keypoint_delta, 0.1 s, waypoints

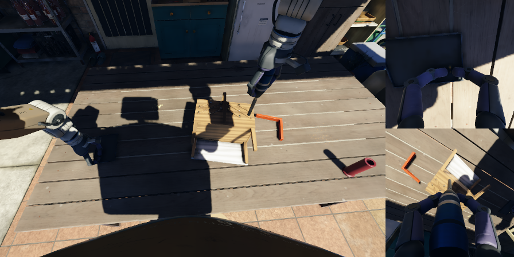R 204 342 380, -1 100 2, -86 0 -50, 22, tips 0 -21 145, 0 18 146. L -422 680 314, 18 98 -4, 11 -6 -99, 7, tips 0 12 130, 0 -11 131. Base. Head 0 55. Camera 687, 0 82 57, 100 0 0

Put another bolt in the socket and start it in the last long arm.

R499499500490500493514501508t500521490i500470485 L500503499500499495499500504t500499500i500501500 B500500499 E498497
